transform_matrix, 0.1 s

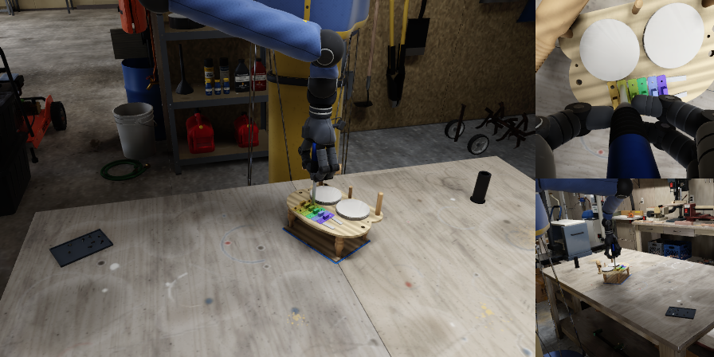R 575 174 188, 7 -1 -100, 74 67 5, 14, tips 0 -21 157, 15 16 159, -15 16 160. Base. Camera 1640 344 793, -83 -24 -50, -28 96 0
matrix: -0.669 0.740 0.071 0.575 0.741 0.671 -0.008 0.174 -0.053 0.047 -0.997 0.188; gripper: 0.014; thumb: 0.000 -0.021 0.157; index: 0.015 0.016 0.159; middle: -0.015 0.016 0.160
base: 0.000 0.000 0.000

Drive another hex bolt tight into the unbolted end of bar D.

matrix: -0.669 0.740 0.070 0.575 0.741 0.671 -0.003 0.175 -0.049 0.050 -0.998 0.185; gripper: 0.001; thumb: 0.000 -0.004 0.148; index: 0.015 0.001 0.151; middle: -0.015 0.003 0.154
